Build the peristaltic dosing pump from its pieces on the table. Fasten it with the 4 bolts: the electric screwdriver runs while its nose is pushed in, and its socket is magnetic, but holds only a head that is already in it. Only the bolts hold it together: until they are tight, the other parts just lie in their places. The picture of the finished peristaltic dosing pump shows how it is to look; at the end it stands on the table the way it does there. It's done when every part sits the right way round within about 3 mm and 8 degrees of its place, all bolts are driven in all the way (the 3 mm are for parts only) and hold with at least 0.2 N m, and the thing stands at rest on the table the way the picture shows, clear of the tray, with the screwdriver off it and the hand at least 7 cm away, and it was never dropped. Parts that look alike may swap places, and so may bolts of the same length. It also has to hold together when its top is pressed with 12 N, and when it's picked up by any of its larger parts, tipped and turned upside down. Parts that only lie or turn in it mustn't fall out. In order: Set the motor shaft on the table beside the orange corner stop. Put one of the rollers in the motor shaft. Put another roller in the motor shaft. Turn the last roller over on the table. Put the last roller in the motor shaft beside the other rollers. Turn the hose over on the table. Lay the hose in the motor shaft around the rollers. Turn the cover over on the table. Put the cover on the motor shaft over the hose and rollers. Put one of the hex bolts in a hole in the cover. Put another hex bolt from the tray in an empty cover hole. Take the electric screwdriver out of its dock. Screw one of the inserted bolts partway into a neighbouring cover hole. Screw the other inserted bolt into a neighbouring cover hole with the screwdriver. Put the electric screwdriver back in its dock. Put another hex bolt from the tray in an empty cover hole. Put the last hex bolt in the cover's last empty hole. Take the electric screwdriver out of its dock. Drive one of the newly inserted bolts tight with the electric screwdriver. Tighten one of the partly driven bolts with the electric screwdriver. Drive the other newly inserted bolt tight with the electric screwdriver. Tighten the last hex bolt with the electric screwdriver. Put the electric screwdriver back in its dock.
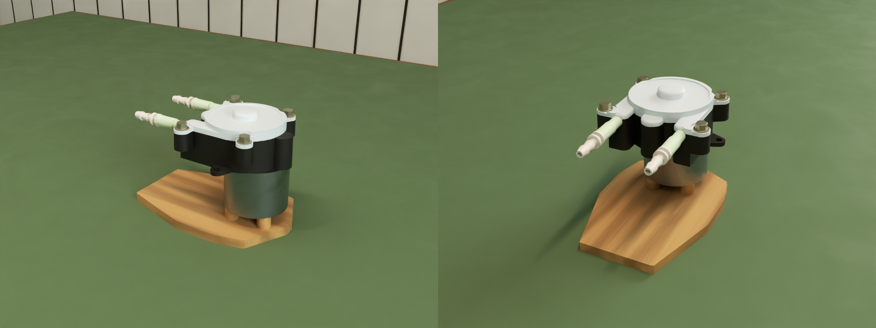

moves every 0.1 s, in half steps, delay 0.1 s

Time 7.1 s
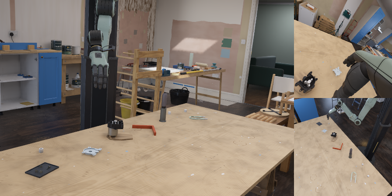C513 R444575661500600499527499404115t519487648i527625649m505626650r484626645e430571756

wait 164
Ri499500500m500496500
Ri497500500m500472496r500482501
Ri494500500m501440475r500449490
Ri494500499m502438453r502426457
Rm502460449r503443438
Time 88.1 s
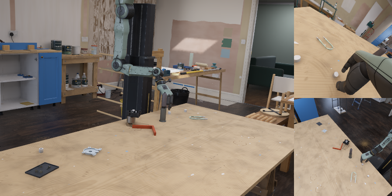C513 R544639812504600500545498411020t519529649i520584650m508552589r487549580e449577877

R505504493497464501500
R505504493497464501500
R505502493499466502500
R507502494500468500500
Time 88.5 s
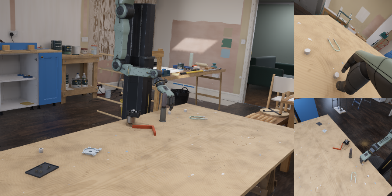C513 R545640811502600500568498427019t519529649i520583650m508552589r487549580e450577878

R507502494500468500500
R505500493499474502500
R504500495499482502500
R501500498500488500500
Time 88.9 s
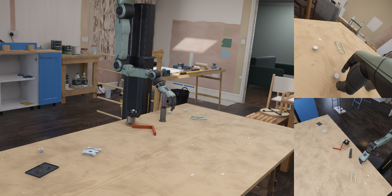C513 R547640809501600500583499444019t519529649i520583650m508552589r487549580e452577876

hold
R500500500
hold
hold
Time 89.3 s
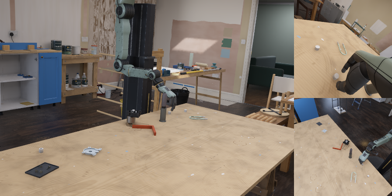C513 R547640809501600500586499449019t519529649i520583650m508552589r487549580e453577876

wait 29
R503506503500498500500
R508520507499494502500
R511528510499492502500
R510526508500494500500
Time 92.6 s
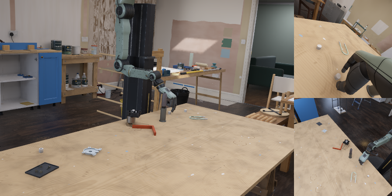C513 R548643810500600500587500451019t519529649i520583650m508552589r487549580e454577875

R507520505500496500500
hold
hold
hold
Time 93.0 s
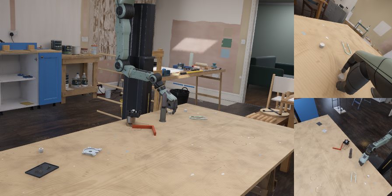C513 R549646811500600500589500454019t519529649i520583650m508552589r487549580e455577874

hold
Rt500503500i500498500
Rt500505500i500496500
Rt500505500i500496500
Rt500505500i500496500
Rt500504500i501496500
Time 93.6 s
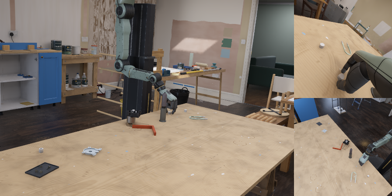C513 R549646811500600500588500453014t520533649i520580650m508552589r487549580e455577874

Rt500504500i501496500
Rt500504500i501496500
Rt500504500i500496500
Rt500499500i500498500
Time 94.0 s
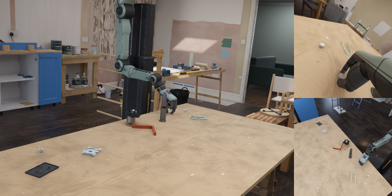C513 R549646811500600500588500453007t520538649i521576650m508552589r487549580e455577874

Rt500505499i500495499r500500499
Rt501511497i502490497m500500497r500500496
Rt501516495i502486495m500500496
Rr500500496
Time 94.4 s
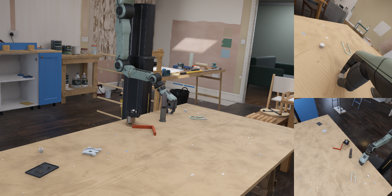C513 R549646811500600500588500453005t520539649i521574650m508552588r487549577e455577874

Rt501516495i502485495m500500496r500500497
Rm500500496r500500497
Rt502515496m500500496r500500497
Rm500500496r500501497
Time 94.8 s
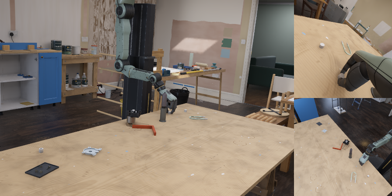C513 R549646811500600500588500453004t519540648i521574650m508552583r487549573e455577874

Rm500500496r500501497
Rr500501497
Rm500500497r500501497
Rm500501497
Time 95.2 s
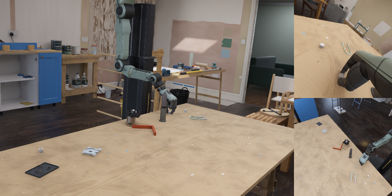C513 R549646811500600500588500453004t519540649i521574650m509553578r487550570e455577874

Rr500501498
Rm500501499r499501499
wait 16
R500498500
R498482499
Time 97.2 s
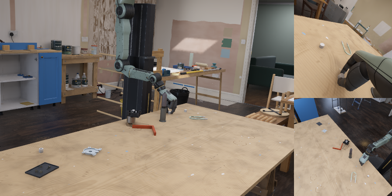C513 R549646811500600500588500453005t519540649i521574650m509554576r486551567e455577874

R498464495500502500500
R488448481500506500500
R476438468500508500500t503515495
R466432460500510500500
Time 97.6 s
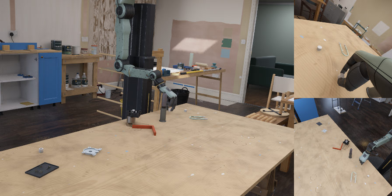C513 R548639809500600499587499452005t519540649i521574650m509554576r486551567e454577875

R465428457499512502500i502486496
R465428455499512502500
R466426453499512502500
R465426455499514502500t501514496i502485495
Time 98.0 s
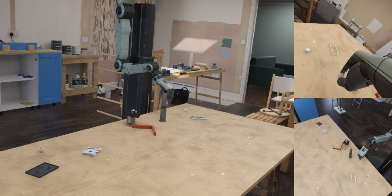C513 R541624800501600499583499444004t520541648i521574650m509554576r486551567e454577875

R465428455502514501500
R462432452502514501500
R462436447499514502500
R456446439499516502500
